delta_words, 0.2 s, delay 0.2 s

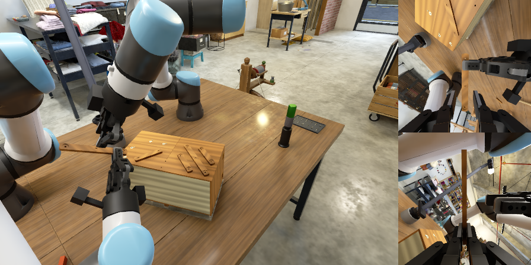R -213 363 424, -26 -34 90, 56 -82 -15, 6. L -220 280 412, -57 81 15, 26 35 -90, 31. Camera 619, -1 57 82, 100 3 0

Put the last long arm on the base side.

R right 0 close 6 L left 7 down 9 away 1 tipaway 0
